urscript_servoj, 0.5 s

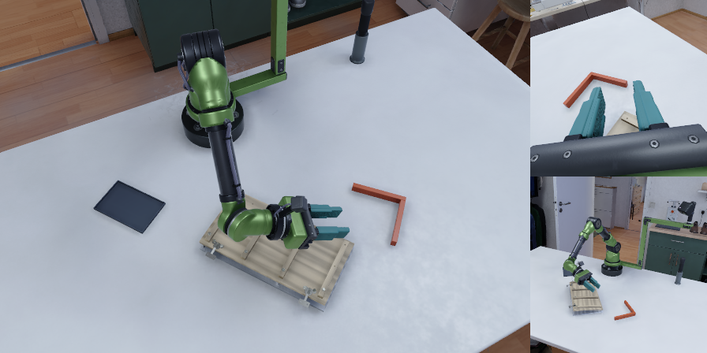R joints 18 41 4 97 48 87 20, 489 83 147, 23 91 -35, 97 -25 -1, 38. Camera 854 -260 967, -53 26 -81, 45 90 0
servoj([0.3098, 0.7147, 0.0713, 1.6857, 0.8387, 1.5245, 0.3452])
rq_move(152)

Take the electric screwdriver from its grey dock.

servoj([0.1379, 0.4996, 0.1128, 1.8060, 0.5955, 1.5223, 0.4527])
rq_move(133)
